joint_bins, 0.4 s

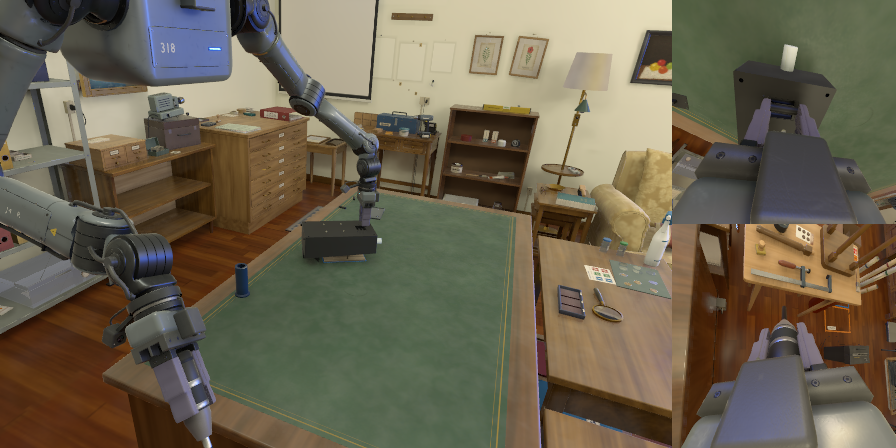R joints -31 20 1 115 14 -46 -18, 391 -406 316, 64 -30 -71, 15 -86 49, 37. L joints 5 49 -6 33 -54 -21 62, 258 666 151, 1 0 -100, 53 -85 1, 37. Torso joints 738. Base. Camera 697 -708 750, -34 85 -40, 92 39 5

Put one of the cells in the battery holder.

128 128 128 128 128 128 128 74 134 126 126 118 130 130 122 0 128 128 128 128
